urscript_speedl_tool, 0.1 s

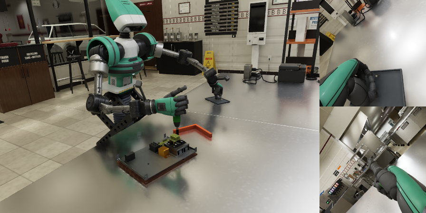R 98 274 900, 88 -5 48, 47 -12 -87, 0, tips 66 95 80, 22 42 75, 5 40 74, -12 39 73, -29 45 75. L 365 478 1470, 0 100 0, -59 0 -81, 0, tips 18 -39 107, 19 -51 108, 6 -45 65, -10 -42 58, -22 -41 53. Base. Camera 484, -2 32 95, 100 6 0

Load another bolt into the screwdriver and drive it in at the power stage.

speedl(in_tool([0.014, 0.000, 0.002, 0.00, 0.00, 0.00]), a=5) # right
rq_move(255) # right
set_thumb([0.000, 0.000, 0.000]) # right
set_index([0.000, 0.000, 0.000]) # right
set_middle([0.000, 0.000, 0.000]) # right
set_ring([0.000, 0.000, 0.000]) # right
set_little([0.000, 0.000, 0.000]) # right
speedl(in_tool([-0.001, 0.004, -0.012, 0.00, 0.00, 0.04]), a=5) # left
rq_move(255) # left
set_thumb([0.000, 0.000, 0.000]) # left
set_index([0.000, 0.000, 0.000]) # left
set_middle([0.000, 0.000, 0.000]) # left
set_ring([0.000, 0.000, 0.000]) # left
set_little([0.000, 0.000, 0.000]) # left
set_base([0.000, 0.000, 0.00])
